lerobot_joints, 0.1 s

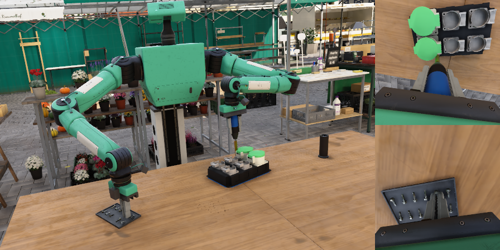R joints 65 47 -87 75 -103 70 -88, 645 -372 15, 0 0 -100, 88 47 0, 3. L joints 64 45 -75 128 72 -100 79, 432 170 183, 1 5 -100, 0 -100 -5, 36. Torso joints 672. Base. Camera 1671 -445 600, -92 29 -27, 32 94 -7
{"right_j1.pos": 64.8, "right_j2.pos": 47.1, "right_j3.pos": -87.0, "right_j4.pos": 75.3, "right_j5.pos": -103.1, "right_j6.pos": 70.5, "right_j7.pos": -87.9, "right_grip.pos": 3, "left_j1.pos": 64.0, "left_j2.pos": 44.7, "left_j3.pos": -74.9, "left_j4.pos": 127.5, "left_j5.pos": 72.1, "left_j6.pos": -100.4, "left_j7.pos": 79.0, "left_grip.pos": 33, "t1.pos": 672.4, "forward.pos": 0.0, "left.pos": 0.0, "turn_left.pos": 0.0}

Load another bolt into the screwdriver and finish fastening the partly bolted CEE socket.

{"right_j1.pos": 64.7, "right_j2.pos": 47.0, "right_j3.pos": -87.0, "right_j4.pos": 75.0, "right_j5.pos": -103.0, "right_j6.pos": 70.3, "right_j7.pos": -88.1, "right_grip.pos": 0, "left_j1.pos": 57.2, "left_j2.pos": 44.9, "left_j3.pos": -68.1, "left_j4.pos": 127.7, "left_j5.pos": 69.5, "left_j6.pos": -102.4, "left_j7.pos": 76.4, "left_grip.pos": 0, "t1.pos": 672.6, "forward.pos": 0.1, "left.pos": -0.1, "turn_left.pos": 0.0}
